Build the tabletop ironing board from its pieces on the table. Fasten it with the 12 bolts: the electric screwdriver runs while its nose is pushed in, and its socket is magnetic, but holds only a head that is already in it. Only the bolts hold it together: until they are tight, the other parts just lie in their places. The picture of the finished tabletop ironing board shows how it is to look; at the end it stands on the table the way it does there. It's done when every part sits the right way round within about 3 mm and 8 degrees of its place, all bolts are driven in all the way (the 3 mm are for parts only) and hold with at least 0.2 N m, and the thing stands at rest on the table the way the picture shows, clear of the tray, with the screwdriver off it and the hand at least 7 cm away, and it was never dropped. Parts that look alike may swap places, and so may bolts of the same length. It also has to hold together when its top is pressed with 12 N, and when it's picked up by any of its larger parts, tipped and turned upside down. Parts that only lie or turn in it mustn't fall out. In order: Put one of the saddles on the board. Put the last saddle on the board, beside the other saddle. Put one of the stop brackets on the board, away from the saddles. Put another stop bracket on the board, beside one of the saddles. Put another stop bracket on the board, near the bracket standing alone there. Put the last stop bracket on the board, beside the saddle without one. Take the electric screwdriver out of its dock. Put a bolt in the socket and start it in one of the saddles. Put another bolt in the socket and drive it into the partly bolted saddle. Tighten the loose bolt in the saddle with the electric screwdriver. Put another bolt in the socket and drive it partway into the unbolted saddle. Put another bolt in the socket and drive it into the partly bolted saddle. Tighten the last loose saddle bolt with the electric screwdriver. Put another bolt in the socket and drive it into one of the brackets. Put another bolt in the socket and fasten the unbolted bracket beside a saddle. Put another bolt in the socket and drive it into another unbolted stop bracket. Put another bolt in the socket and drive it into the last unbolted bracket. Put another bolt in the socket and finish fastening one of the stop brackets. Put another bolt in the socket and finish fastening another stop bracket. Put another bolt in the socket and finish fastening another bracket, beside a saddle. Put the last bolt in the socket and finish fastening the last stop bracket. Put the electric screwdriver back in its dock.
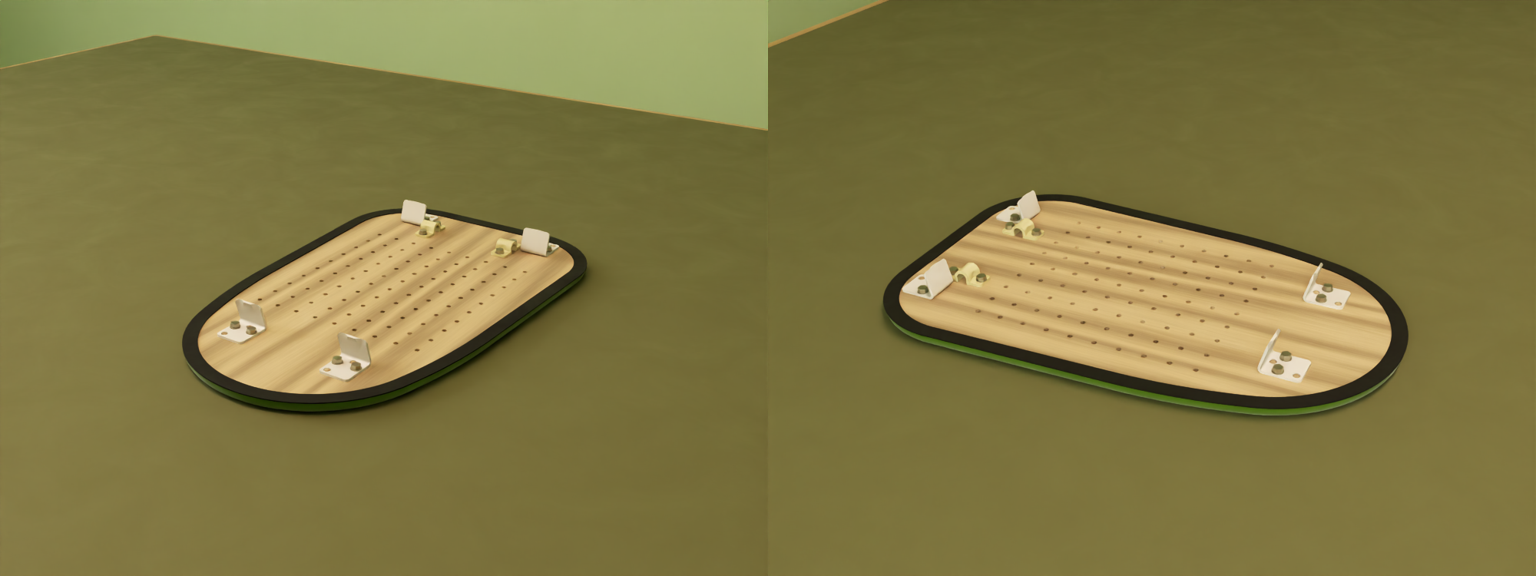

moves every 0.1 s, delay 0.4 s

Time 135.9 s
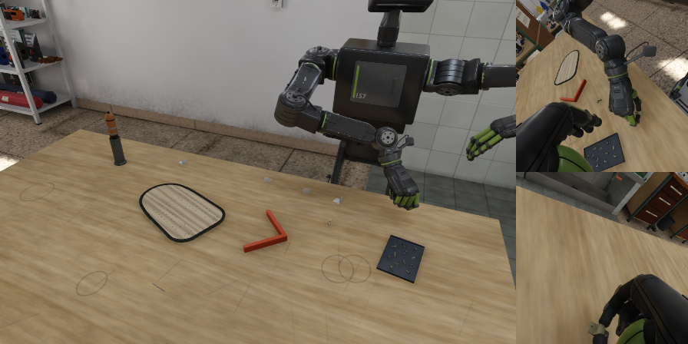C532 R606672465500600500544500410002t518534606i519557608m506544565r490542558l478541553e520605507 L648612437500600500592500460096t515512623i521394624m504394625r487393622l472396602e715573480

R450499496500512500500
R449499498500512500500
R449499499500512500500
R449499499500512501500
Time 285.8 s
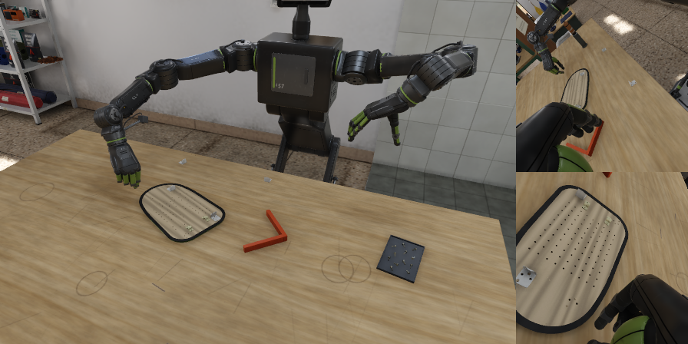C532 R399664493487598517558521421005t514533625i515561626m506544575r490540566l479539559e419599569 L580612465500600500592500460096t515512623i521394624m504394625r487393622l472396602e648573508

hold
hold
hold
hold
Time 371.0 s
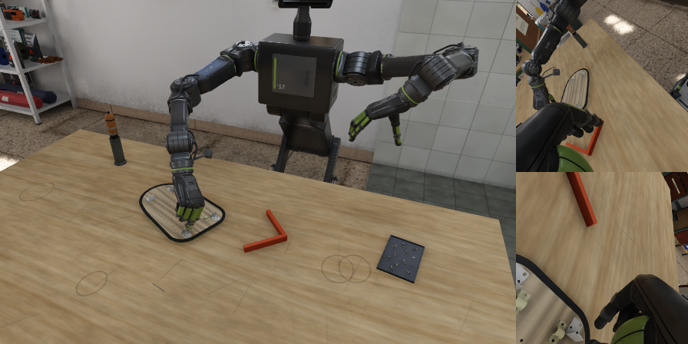C532 R447665447464593489564516425005t515532625i516561626m507543574r490540566l479539560e440606543 L580612465500600500592500460096t515512623i521394624m504394625r487393622l472396602e648573508

hold
hold
hold
hold
hold
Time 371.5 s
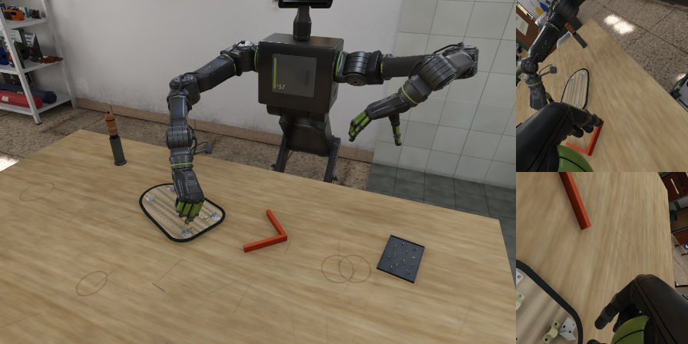C532 R447663447464593489564516425005t515532625i515561626m507543574r490540566l479539560e440605543 L580612465500600500592500460096t515512623i521394624m504394625r487393622l472396602e648573508

B495494500
B486485500
B476474500
B467465500
B462459500
B462458500
B465462500
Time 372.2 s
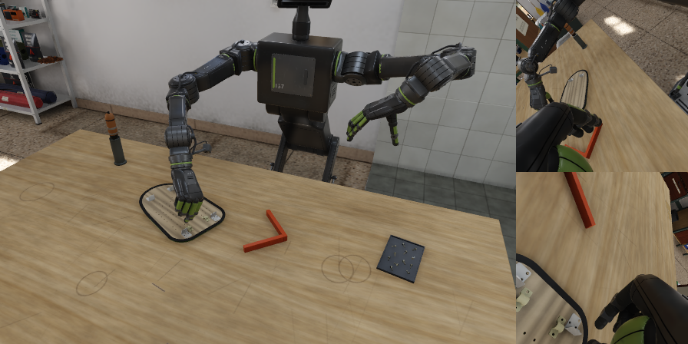C532 R444664453464593489564516425005t515532625i515561626m507543574r490540566l479539560e436605551 L577613471500600501592501460096t515512623i521394624m504394625r487393622l472396602e645573516

B471469500
B480478500
B491490500
hold
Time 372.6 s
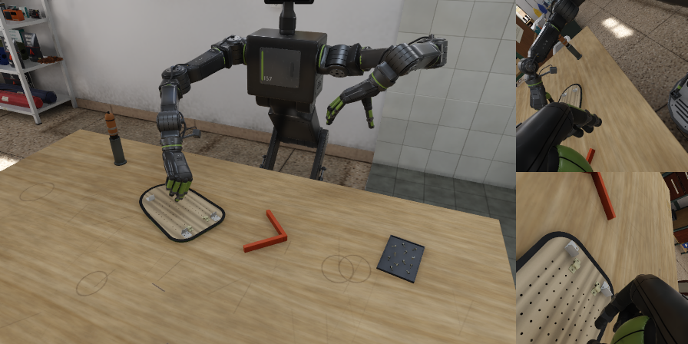C532 R434663477464593488564515425005t515532625i515561626m507543574r490540566l479539560e427605572 L567612495500600500592500460096t515512623i521394624m504394625r487393622l472396602e636573537

hold
hold
hold
hold
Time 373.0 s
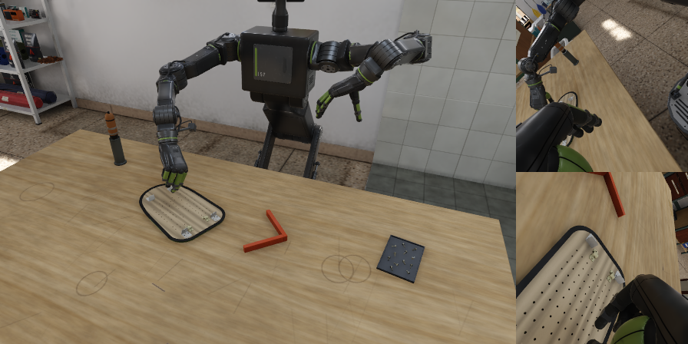C532 R431663484464593488564515425005t515532625i515561626m507543574r490540566l479539560e425605579 L564612502500600500592500460096t515512623i521394624m504394625r487393622l472396602e632573544

hold
hold
hold
hold
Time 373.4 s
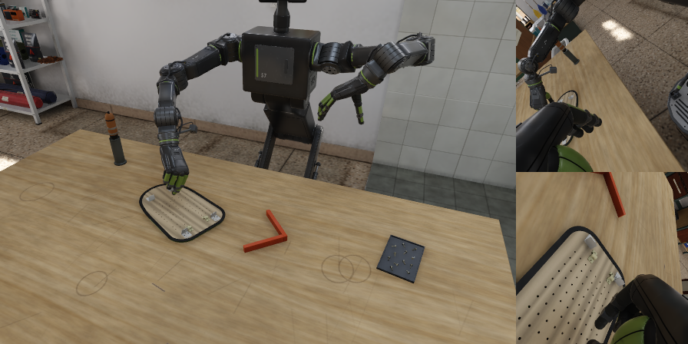C532 R431663483464593489564516425005t515532625i515561626m507543574r490540566l479539560e424605579 L564612501500600500592500460096t515512623i521394624m504394625r487393622l472396602e633573544

hold
hold
hold
hold
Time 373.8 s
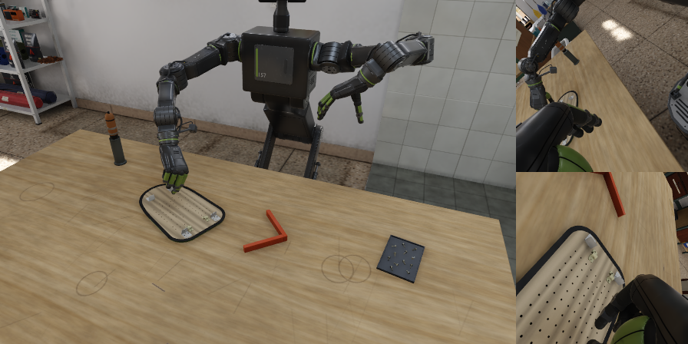C532 R432664483464593489564516425005t515532625i515561626m507543574r490540566l479539560e424605579 L565612501500600500592500460096t515512623i521394624m504394625r487393622l472396602e632573544

hold
hold
hold
hold
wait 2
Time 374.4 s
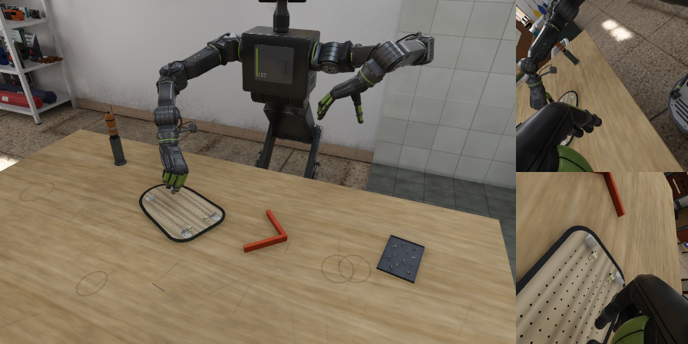C532 R431663483464593489564516425005t515532625i515561626m507543574r490540566l479539560e424605579 L564612501500600500592500460096t515512623i521394624m504394625r487393622l472396602e632573544

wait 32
Rt506502500i500508501m499500503
Rt527511497i501533500m499502520r500499509l500500503
Rt545529485i509562488m497536549r497513539l498503522
Rt545544469i515570471m497589538r492557553l487532544
Rt527541468i516549469m501605503r488600523l475575527
Rt508529475i511523479r490593487l475576501
Rt500514487i505508490m502528480l483547481
Rt498506496i502503496m501510489r498516484l495516486
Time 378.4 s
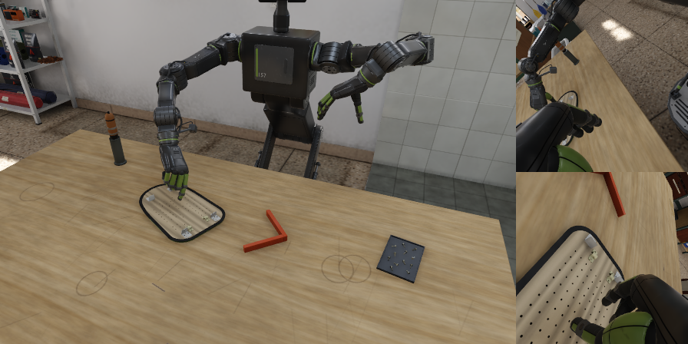C532 R431664483464593489564516425028t561558611i523622616m503580625r487554608l478544586e424605579 L564612501500600500592500460096t515512623i521394624m504394625r487393622l472396602e632573544

Rr499504495l498507492
Rm500503496r500502498
hold
hold
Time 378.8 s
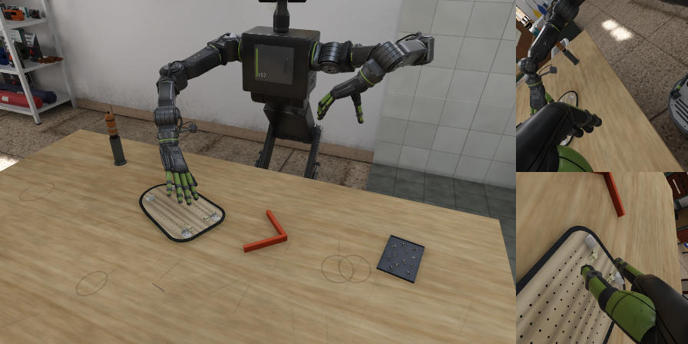C532 R432663483464593489564516425047t570587586i534645595m506654602r477646595l452620587e424605579 L564612501500600500592500460096t515512623i521394624m504394625r487393622l472396602e632573544

hold
hold
hold
hold
hold
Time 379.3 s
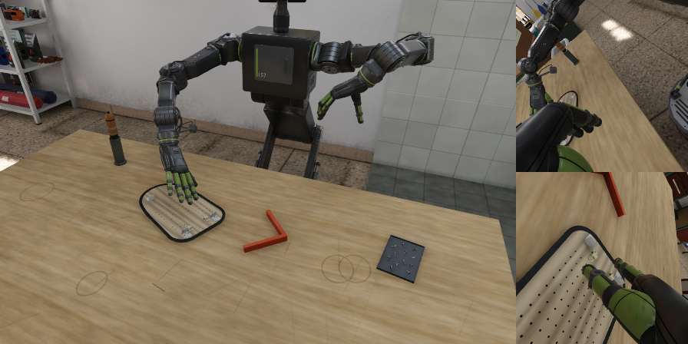C532 R431663483464593489564516425048t569588587i534645594m506656599r477648593l451623582e424605579 L564612501500600500592500460096t515512623i521394624m504394625r487393622l472396602e632573544

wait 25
Re501494498
Re501486497
Re502481496
Re503481496
Re504482495
Re505483495
Re506484495
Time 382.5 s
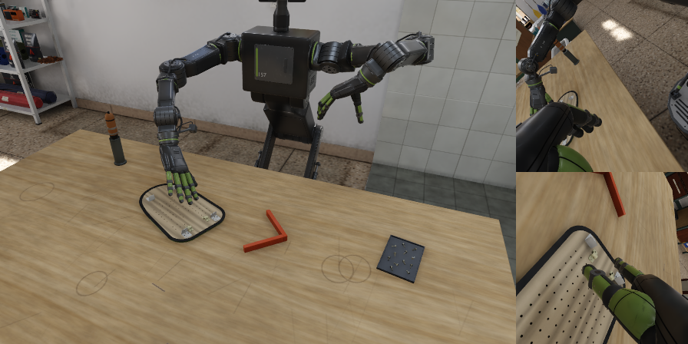C532 R432663483464593489564516425048t569588587i534645594m506656599r477648593l451623582e424600578 L564612501500600500592500460096t515512623i521394624m504394625r487393622l472396602e633573544

Re508484495 Le499502499
Re509486494
Re509488495
Re510487495
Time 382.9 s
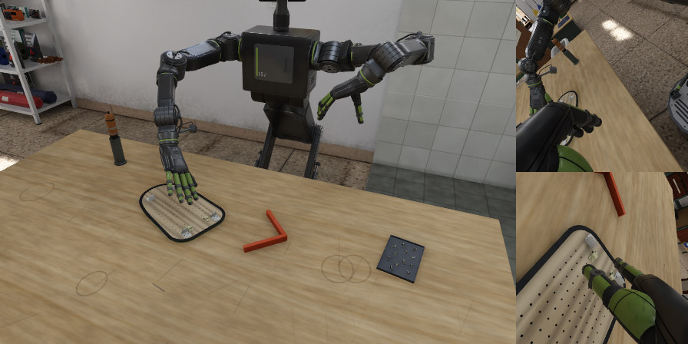C532 R432663483464593489564516425048t569588587i534645594m506656599r477648593l451623582e426592577 L564612501500600500592500460096t515512623i521394624m504394625r487393622l472396602e633572544

Re510488494
Re509492495
hold
hold
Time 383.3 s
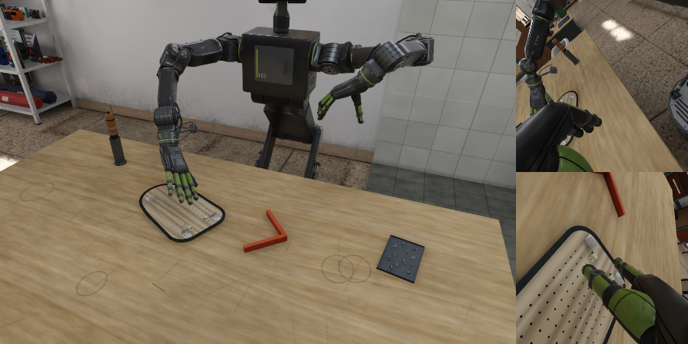C532 R432663483464593488564516425048t569588587i534645594m506656599r477648593l451623582e429585575 L564612501500600500592500460096t515512623i521394624m504394625r487393622l472396602e632574544

hold
hold
hold
hold
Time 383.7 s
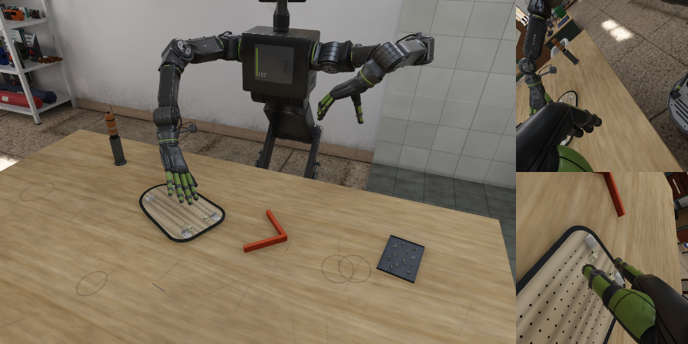C532 R432664483464593489564516425048t569588587i534645594m506656599r477648593l451623582e431583573 L564613501500600500592500460096t515512623i521394624m504394625r487393622l472396602e633573544

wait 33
R505498505500498495500
R512496511501496488500
R520493517502494479500e476518515
R527490522503491471500
R531488526503490466500
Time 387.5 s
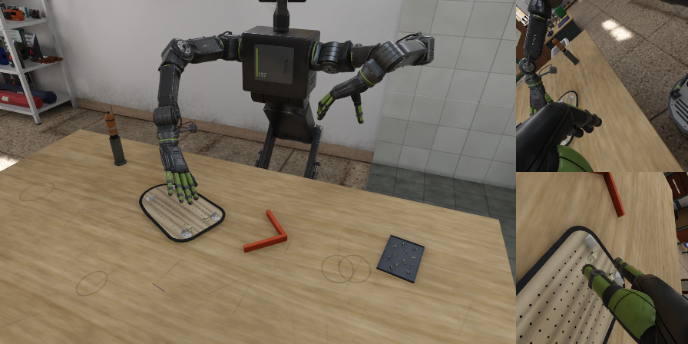C532 R432663483465593489564515425048t569588587i534645594m506656599r477648593l451623582e430583574 L564612501500600500592500460096t515512623i521394624m504394625r487393622l472396602e633573544

R533486527501490462500
R530485527499491460500
R525482525497493459500
R519476524496496458500
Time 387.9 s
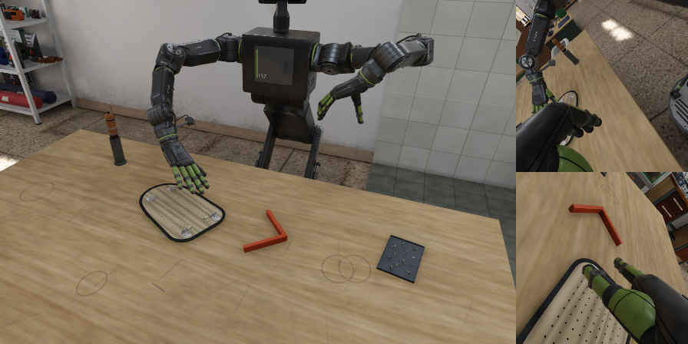C532 R443661490499599489574493433048t569588587i534645594m506656599r477648593l451623582e420592582 L564612501500600500592500460096t515512623i521394624m504394625r487393622l472396602e632574544

R513470525494499458500
R504463523493503460500
R496458519493506463500
R490454517493508467500
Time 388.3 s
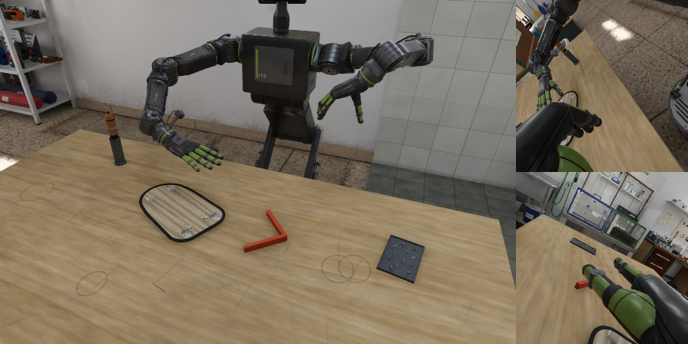C532 R458653500555583488564449443048t569588587i534645594m506656599r477648593l451623582e414609591 L564612501500600500592500460096t515512623i521394624m504394625r487393622l472396602e632574544

R488454516493509470500
R484455515493511471500e495518529
R480458514494513471500
R476462514494516472500
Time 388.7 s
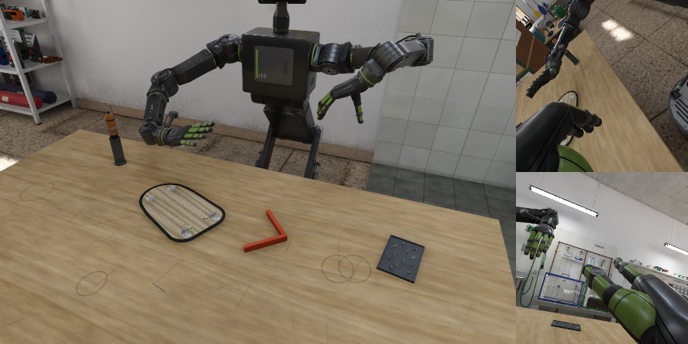C532 R460635508589539476523417449048t569588587i534645594m506656599r477648593l451623582e409621604 L564612501500600500592500460096t515512623i521394624m504394625r487393622l472396602e632574544

R474467515494518472500
R468472516495520472500
R462477517496522473500
R459483519497524474500
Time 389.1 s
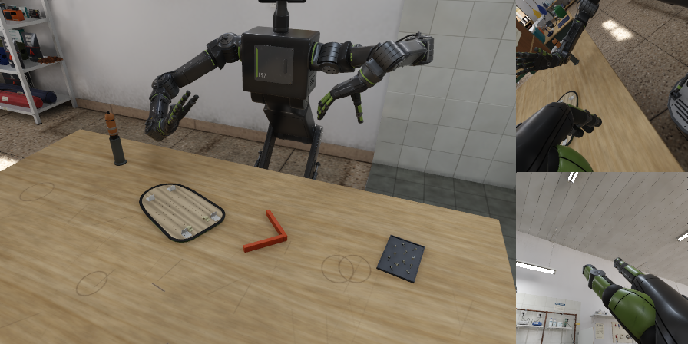C532 R452615514590498457479411459048t569588587i534645594m506656599r477648593l451623582e408630617 L564612501500600500592500460096t515512623i521394624m504394625r487393622l472396602e632574544

R458489521499525474500e525535527
R458497523500525475500
R458503523501526477500
R460510523503526478500
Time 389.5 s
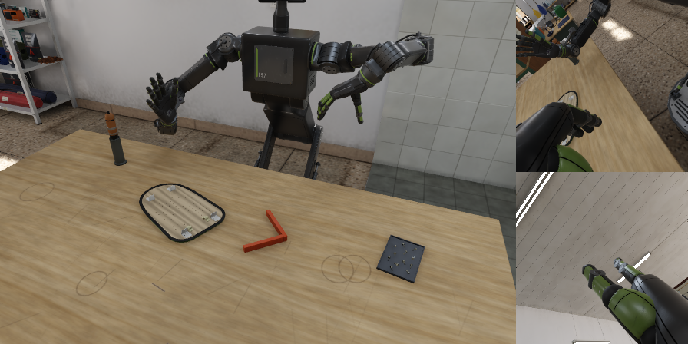C532 R437602520565463434437425480048t569588587i534645594m506656599r477648593l451623582e414643630 L564612501500600500592500460096t515512623i521394624m504394625r487393622l472396602e632574544

R462514524504525479500e540528510
R464516527505525480500
R465516530506525480500
R467517532508524480500e534516502
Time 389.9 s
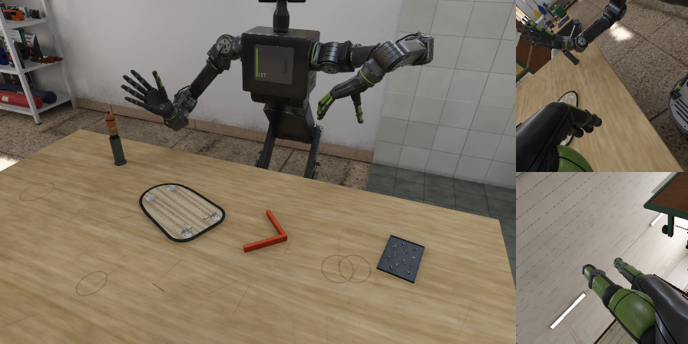C532 R417601529521447418413452509048t569588587i534645594m506656599r477648593l451623582e428657638 L564612501500600500592500460096t515512623i521394624m504394625r487393622l472396602e632573544

R469518531509523480500
R471520530509523480500
R473521530509523480500
R474523530510523480500e517505486
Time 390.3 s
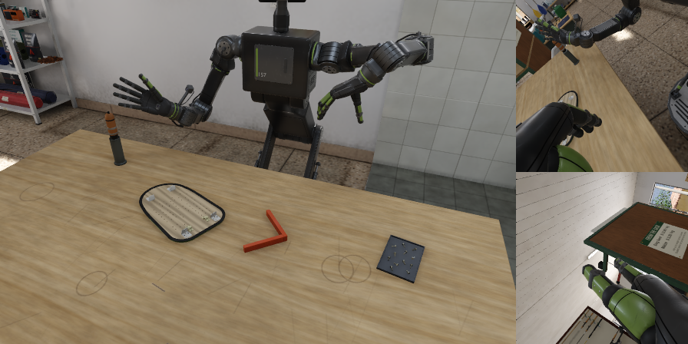C532 R400608541475455415411476539048t569588587i534645594m506656599r477648593l451623582e443666640 L564612501500600500592500460096t515512623i521394624m504394625r487393622l472396602e632573544

R474524530510522481500e506501487
R474529523508517485500
R475534512505512490500
R481530502503507495500
